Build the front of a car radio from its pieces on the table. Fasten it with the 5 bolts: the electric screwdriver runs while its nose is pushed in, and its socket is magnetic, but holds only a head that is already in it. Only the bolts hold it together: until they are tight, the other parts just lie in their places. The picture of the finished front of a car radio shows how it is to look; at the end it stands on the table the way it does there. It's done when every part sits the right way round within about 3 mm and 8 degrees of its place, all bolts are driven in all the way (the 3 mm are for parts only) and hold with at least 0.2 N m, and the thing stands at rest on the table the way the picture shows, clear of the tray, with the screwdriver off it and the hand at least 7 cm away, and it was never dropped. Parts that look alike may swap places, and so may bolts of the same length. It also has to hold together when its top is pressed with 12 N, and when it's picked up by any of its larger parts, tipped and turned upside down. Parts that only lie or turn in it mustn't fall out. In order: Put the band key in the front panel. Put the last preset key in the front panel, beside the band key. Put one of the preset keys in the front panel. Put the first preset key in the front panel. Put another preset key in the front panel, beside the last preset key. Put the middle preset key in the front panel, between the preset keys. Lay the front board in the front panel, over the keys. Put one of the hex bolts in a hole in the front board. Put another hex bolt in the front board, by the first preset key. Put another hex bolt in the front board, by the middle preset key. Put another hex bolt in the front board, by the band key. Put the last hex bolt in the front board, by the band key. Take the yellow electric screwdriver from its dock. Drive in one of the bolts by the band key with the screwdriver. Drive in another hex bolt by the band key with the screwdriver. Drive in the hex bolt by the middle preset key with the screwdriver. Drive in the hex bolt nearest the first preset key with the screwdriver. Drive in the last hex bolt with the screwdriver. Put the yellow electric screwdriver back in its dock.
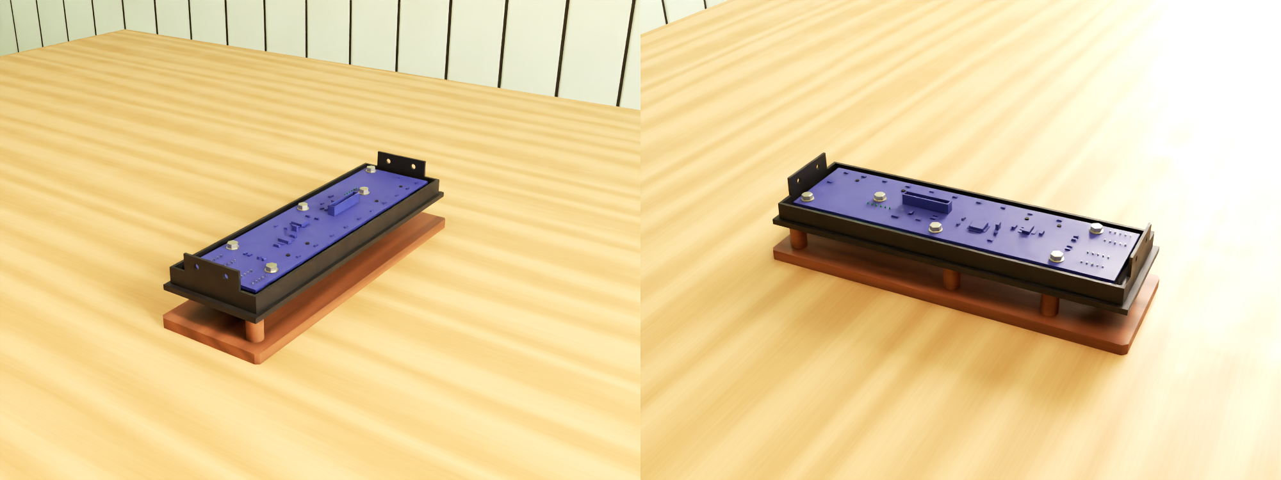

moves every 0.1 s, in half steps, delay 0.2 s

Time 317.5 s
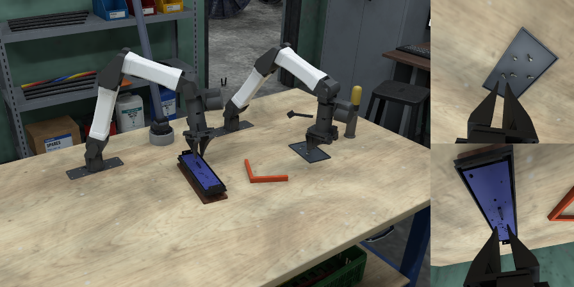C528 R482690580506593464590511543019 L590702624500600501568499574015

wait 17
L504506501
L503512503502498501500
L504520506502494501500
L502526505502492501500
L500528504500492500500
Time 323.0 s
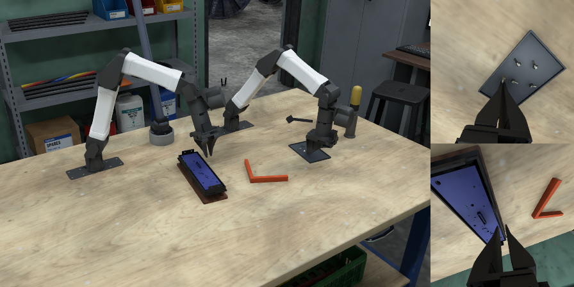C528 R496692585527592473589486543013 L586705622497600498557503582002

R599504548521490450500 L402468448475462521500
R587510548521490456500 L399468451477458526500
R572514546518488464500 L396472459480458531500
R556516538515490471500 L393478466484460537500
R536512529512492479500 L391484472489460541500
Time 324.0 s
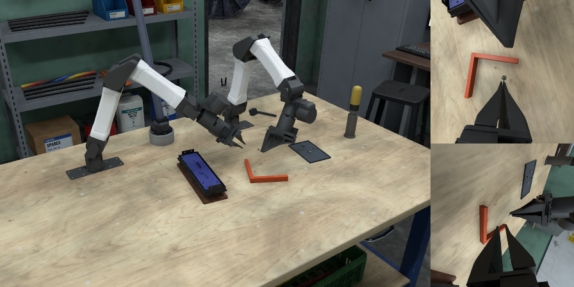C528 R525694601572569499563435542013 L538694606462585462485534593002

L475498499500492513500
L483496500500494506500
hold
hold
hold
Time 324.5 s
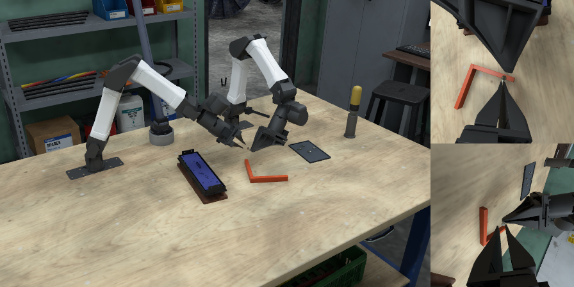C528 R525694601572569500563435542013 L532694605457581460475532591002

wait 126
R506504500
R511506500
R515508501
R515506499
R516504497
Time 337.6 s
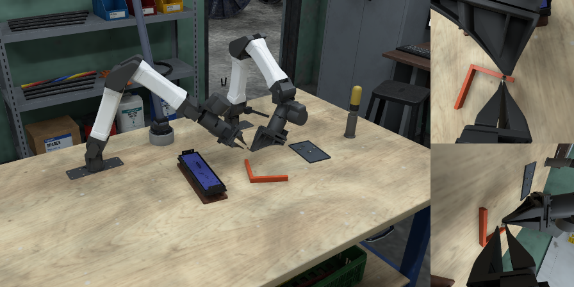C528 R526695601572570500563435542013 L532694606457581460475532591002

hold
R506502500
hold
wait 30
R503502499500500500487
hold
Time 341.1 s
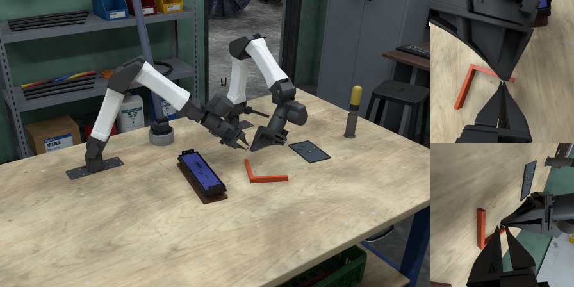C528 R529695601572569500563435542013 L532694606457581460475532591002

hold
hold
L498498499499500502514
L498498499499500502510
hold
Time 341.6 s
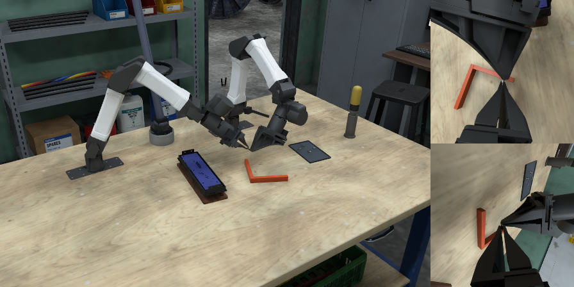C528 R529695601572569500563435542006 L532694606457581460475532591002

hold
hold
L507496503500500500500
L519492507
R494498500499500504500 L539492510504496495506
R484494498497502507500 L559496514510492491500
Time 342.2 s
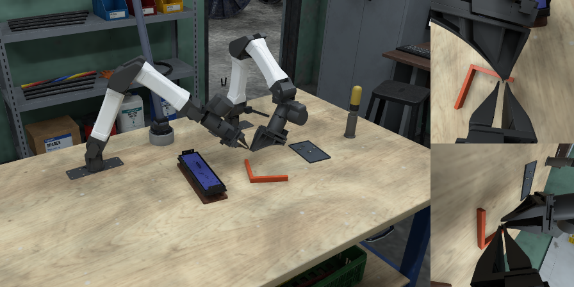C528 R529695601572569500563435542006 L533693606456581460475532591012

R463484497496504516500 L582504516516486487500
R442472500494506521500 L594514518521482484497
R423466501491506529500 L603522526526478482500
R412470501490506533500 L604524535529478481500
R401478497490506537500 L604524541529478481500
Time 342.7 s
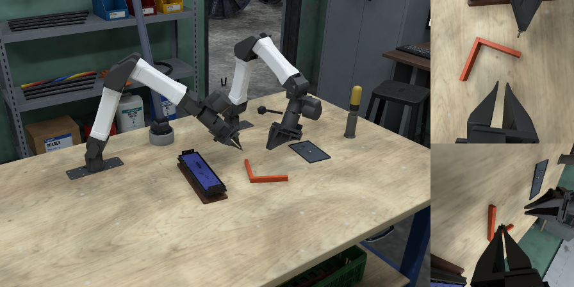C528 R517693600560580494574448542006 L553695610471590467466522591015

R393484496489506541500 L600524542529478481500
R387486494489506541500 L598524547528476483500
R389486494489504541500 L597522554528476483500
R391486493490504539500 L590518555526478486500
R393488494490504539500 L577516550524482488500
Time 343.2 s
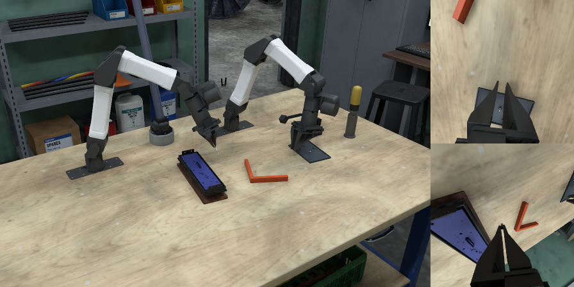C528 R494690599532593485587477544006 L576700620490598484453509588015

R404492494491504535500 L557512541519486490500
R420500498493502529500 L539508532513490494500
R446504501495502519500 L526504523508494497500
R465506502498500512500 L518504515505496498500
R484504503
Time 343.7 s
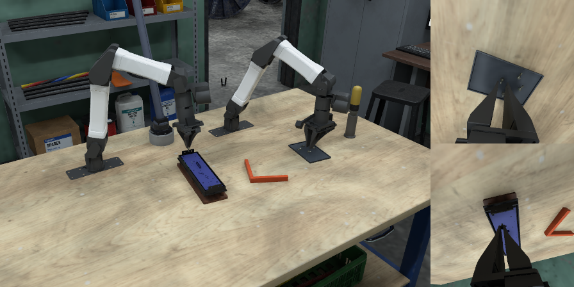C528 R471690597503597476590507543006 L591703630500600500443500582015

R490504503499500502500 L503502503502498501500
hold
R497500501
hold
R500498500
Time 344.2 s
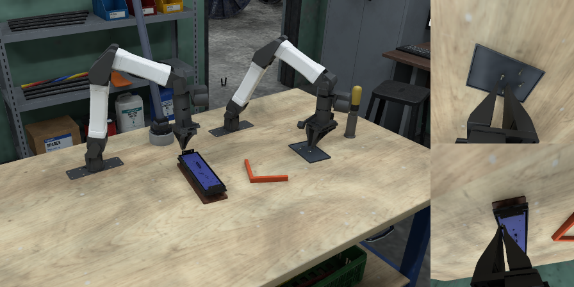C528 R468691597500597476589511543006 L592703631500600501442499582015

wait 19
R500502500
R500506500501500496500
R500512500502500494500
R500518500502498494500
R501518498502498494500
R501514498
R499506502
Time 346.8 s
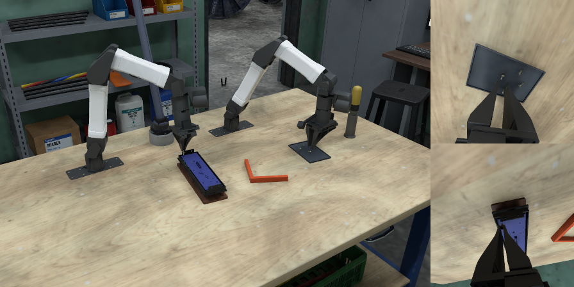C528 R468693597502597477590509544006 L592703631500600501442499581015

R498504506
R496504505502502501500
R495504509
R500508506505500504500
R507512498509500505500
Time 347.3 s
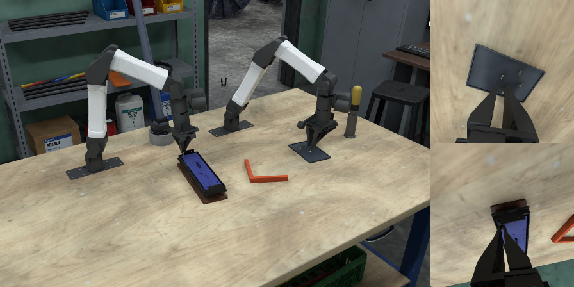C528 R468695598504597477590507544006 L592703631500600501442499581015

R508512495511500506500
R505508493511500504500
R502506490511502504500
R497506490511502504500
R497506492511502506500
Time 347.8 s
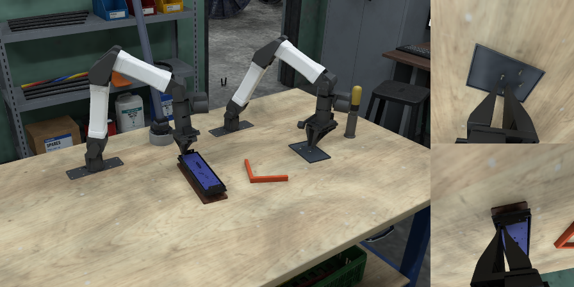C528 R468696597500599484589507544006 L592703631500600501442499581015

R499506497510502508500
R501504503512502509500
R504504506512502507500
R503504508512500507500
R500506506509500504500
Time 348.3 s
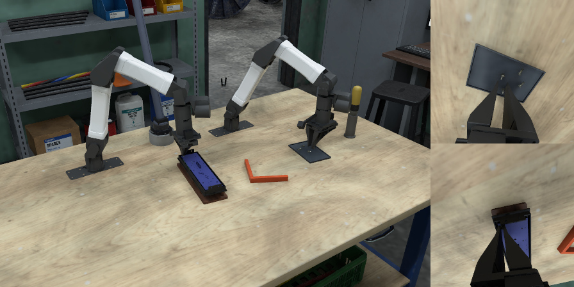C528 R468696598496600495590506543006 L592703631500600501442499581015

R497506503507500503500
R496506500
R496504499
R500504500
R501502498
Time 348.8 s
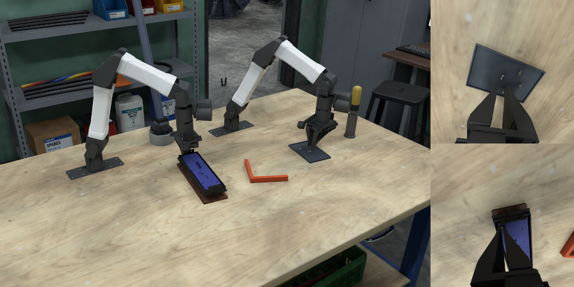C528 R468696598493600501590506543006 L592703631500600501442499581015

R501502498502500501500
hold
hold
hold
hold
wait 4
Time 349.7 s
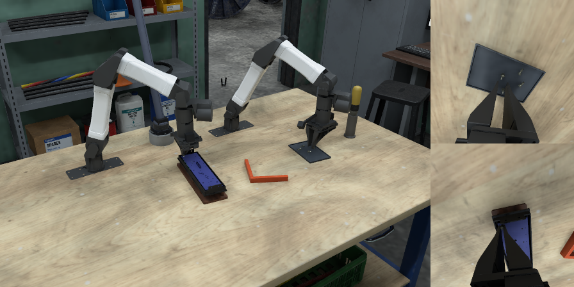C528 R468696598493600502590506543006 L592703631500600501442499581015

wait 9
R501504498500500500515
R501502498500500500505
hold
R500498500502500501500
R502492501
R503480499
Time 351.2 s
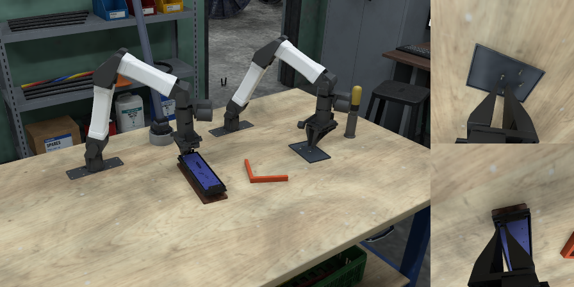C528 R468696598493600502590506543011 L592703631500600501442499581015

R503466497
R500462500
R500466500
R500476500
R502486501
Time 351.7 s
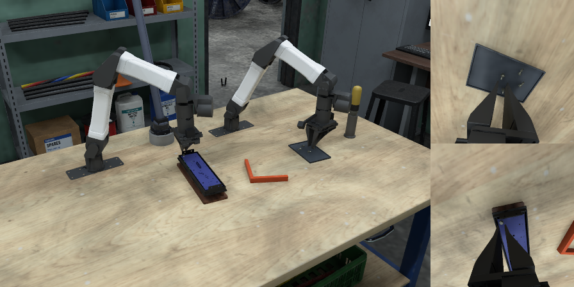C528 R468690598492600502590506543011 L592703631500600501442499581015

R501492498
hold
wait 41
L501506503
L500512504502502501500
L500520504
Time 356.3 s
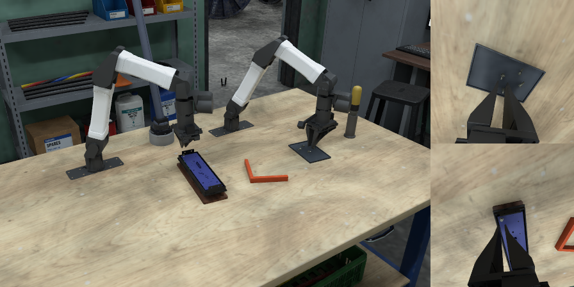C528 R468688598492600502590506543011 L592703631500600501442499581015

L501524503502504501500
L501526503
L501522503500502500500
L499518502
L501512503500502500500
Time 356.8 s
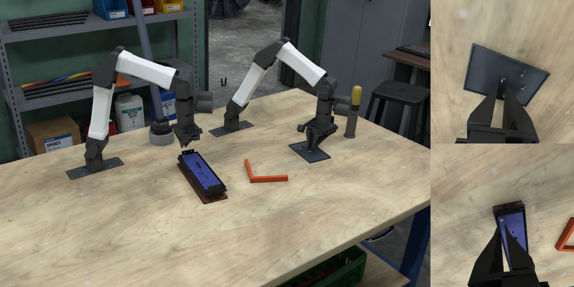C528 R468688598492600502590506543011 L593707631500600502444499583015

L499508502
hold
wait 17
L499508502502500501485
hold
hold
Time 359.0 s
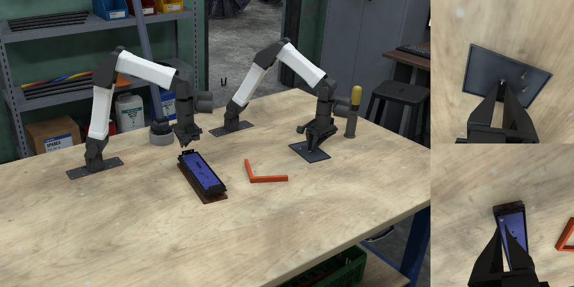C528 R468688598492600502590506543011 L593708631501600501445500583015

L499508504501500503500
R508496501501500496506 L499504504
R525498501504500491500 L497496501
R552502498505500481497 L491484495499500502500
R582504497509500471500 L485472484495500502500
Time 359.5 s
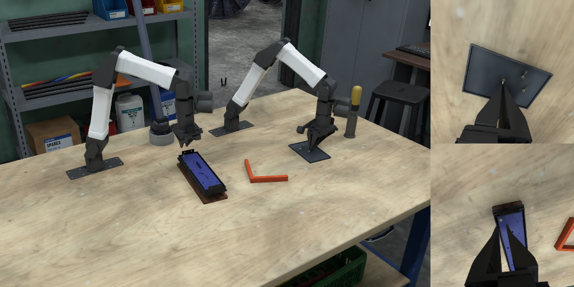C528 R469688598493600503590505543017 L593708631501600501445499583002

R605504495511500466500 L470466465488500504500
R619502496510500461500 L452464441478500507500
R622502495511498459500 L433468428475500510500
R624502495512496457500 L417472426473502515500
R622506493510494457500 L409476429474502518500
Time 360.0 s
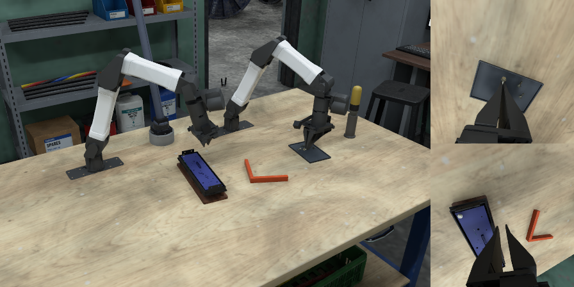C528 R492688598520597511588478542014 L585702623496600491444505583002

R619512491510492457500 L406478437475500521500
R613516489511492459500 L401480446478502524500
R603520488510492463500 L397484455481502529500
R588518488508492469500 L396488463484502530500
R564514490505492476500 L401492473489502530500
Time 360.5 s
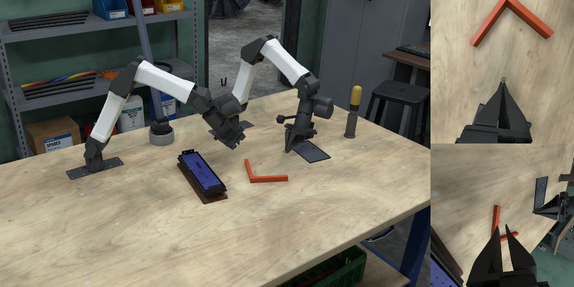C528 R520690597551583522572445541014 L562697608478593472444512582002

R543508493504494484500 L417492482491502524500
R528506493502496488500 L438492489493502519500
R517504496 L460494493496500511500
R510504497 L472496496497500507500
L484498498498500506500
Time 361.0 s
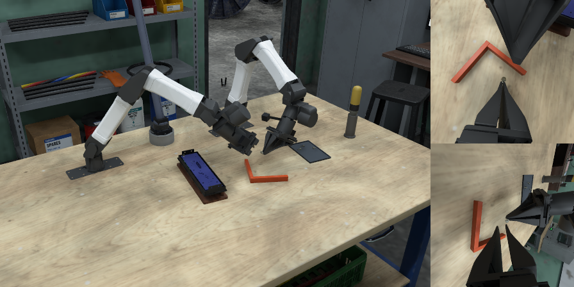C528 R533692595562573528561432542014 L542695602459584465443506582002

L492498499
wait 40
R502504501
R506506502501498498500
R510508502501498496500
R513512505503496497500
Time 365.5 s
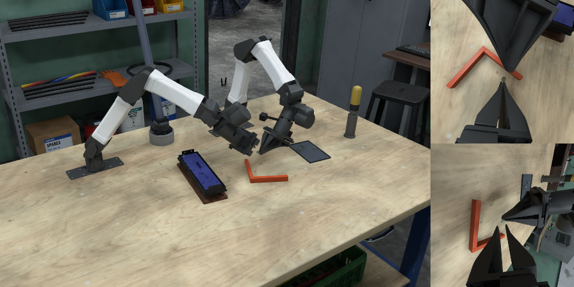C528 R533692595563573528560432542014 L540695602456583464443505582002

R517512506503496497500
R518512509503496497500
R516510508503496497500
R512508509501496496500
R509504505
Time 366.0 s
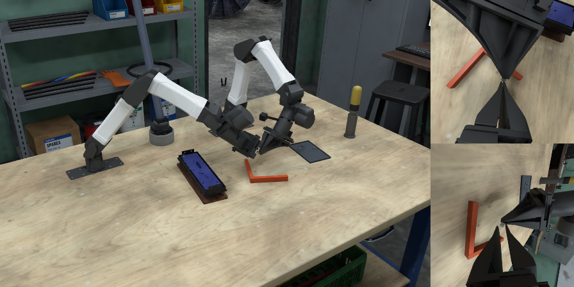C528 R537695597563571532557430542014 L540695602456583464443505582002

R505502504501498498500
hold
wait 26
R503506499
R503506493
R502506494
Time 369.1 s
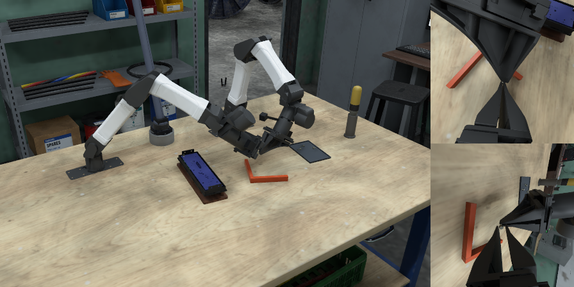C528 R538695597564570532556429542014 L540695602456583464443505582002

hold
hold
R501502498
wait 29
R501502498500500500486
hold
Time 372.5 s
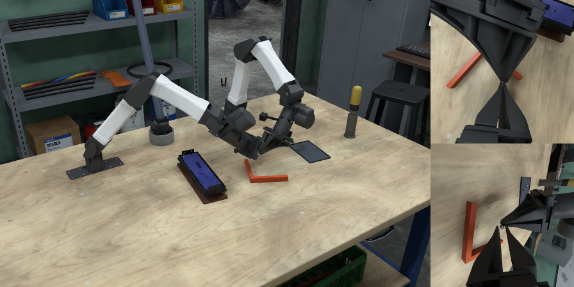C528 R538695596564570533556429543014 L540695602456583464443505582002

hold
hold
L497498497500500500514
L497498497500500500510
hold
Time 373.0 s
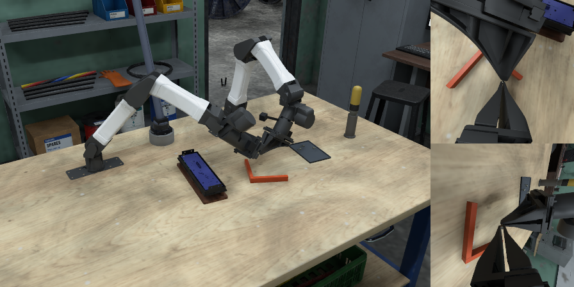C528 R538695596564570533556429543006 L540695602456583464443505582002

hold
L502496501
L509492505
R499500497 L519490512500500496500
R490494498498504506500 L546490520500500487503
R476486502493510512500 L569492526503502480500
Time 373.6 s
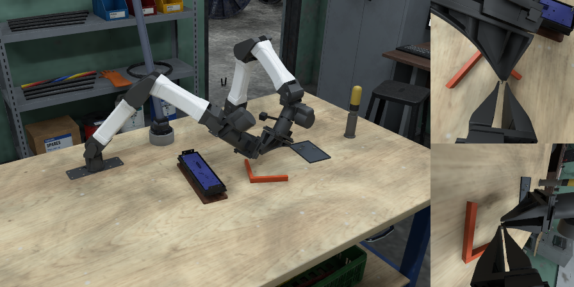C528 R538695596564570533556429543006 L540694603456583465443505582012

R450476496487520523500 L593496531507504471495
R430468499480524531500 L604506535510506463500
R410470500476526536500 L610512543514506463500
R400478499475526538500 L605514550517504466500
R388490492474526541500 L604518558521504467500
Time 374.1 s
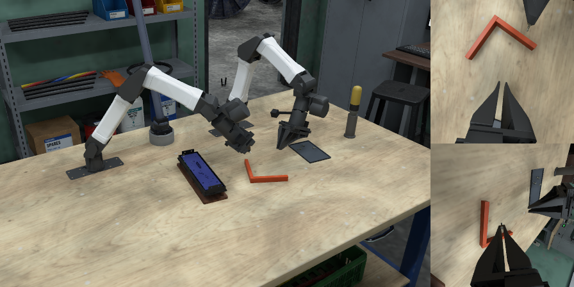C528 R527692595554583516573445541006 L561694610476592470448514584010

R383492488474524541500 L602522564524504471500
R382492485473520539500 L595526570526506476500
R385490487471516536500 L588526574527504480500
R390492486470514534500 L576522571525504484500
R397496485473512532500 L563518564525504486500
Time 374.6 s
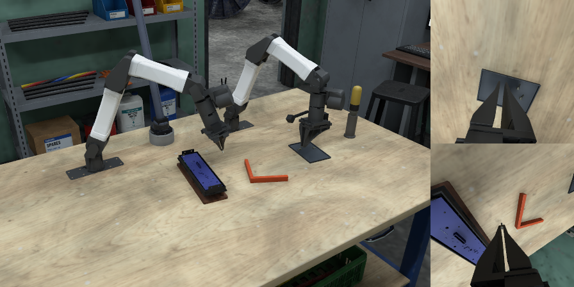C528 R500689592525596487592481534006 L585699625500599489455510589010

R413500487477510528500 L546512549519504490500
R431504489483506523500 L532508535513502494500
R455506496488504515500 L519506522508500497500
R473506498493502508500 L511504515505500498500
R487506500
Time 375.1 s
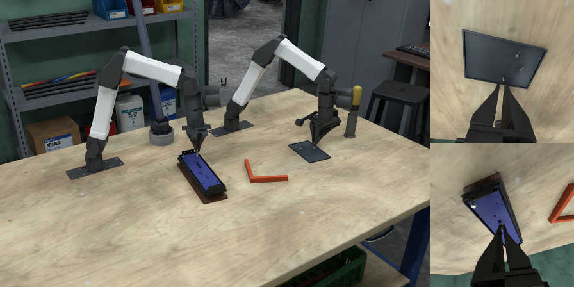C528 R479690589500594466596510527006 L598702638510599505457500590010

R494504500
hold
L503502503
hold
hold
hold
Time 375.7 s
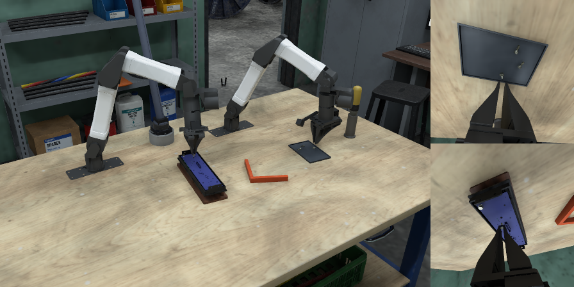C528 R478691589499593465596512527006 L599702639510599506457499590010

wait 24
R499502502
R500506500501500498500
R499512497502500494500
R500516500503498493500
R500516500
R500514500501500496500
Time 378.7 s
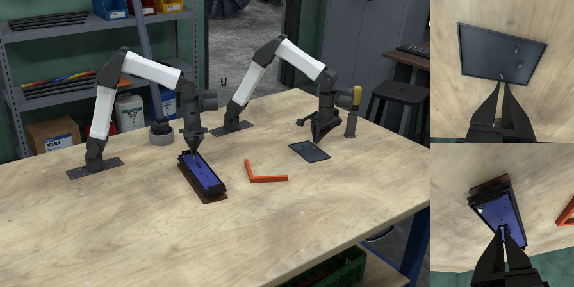C528 R477693589500594465596510527006 L599702639510599506457499590010

R499508502
R498506506502500501500
R498504506504500501500
R496504505
R500508506506500502500
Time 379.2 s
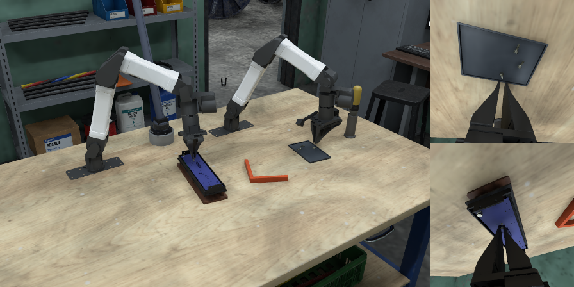C528 R477696589502594466596508528006 L599702639510599506457499590010

R507512498509502505500
R510514497513500505500
R504510495513500505500
R499510491512502502500
R495512492512502502500
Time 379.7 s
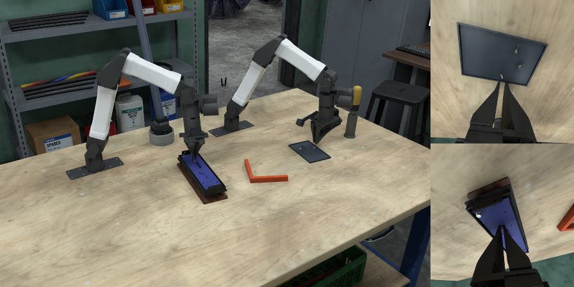C528 R478696589500596472596509528006 L599702639510599506457499590010

R494512493514502503500
R496512499513504505500
R499510504514502508500
R501510509514502508500
R499512508512502507500
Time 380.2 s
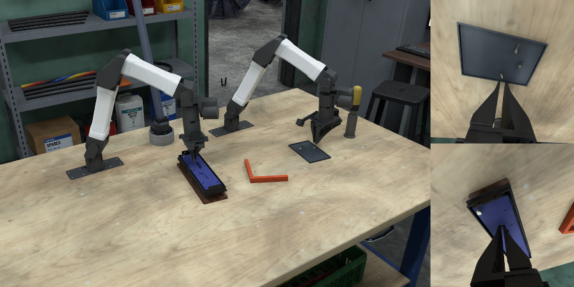C528 R478696589498599484596506527006 L599702639510599506457499590010

R498510506511500504500
R494510504
R493510502
R494510500
R498508499503500503500
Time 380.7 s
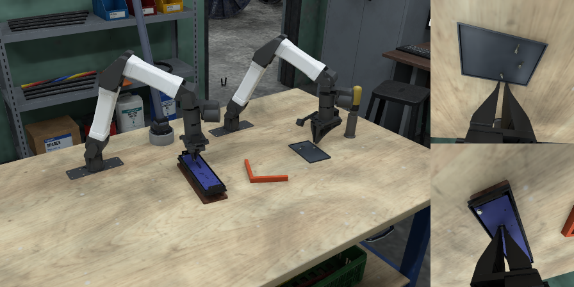C528 R478696589496600491596506527006 L599702639510599506457499590010

R500508500
hold
hold
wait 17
R500508500501500503514
R501506498502500501505
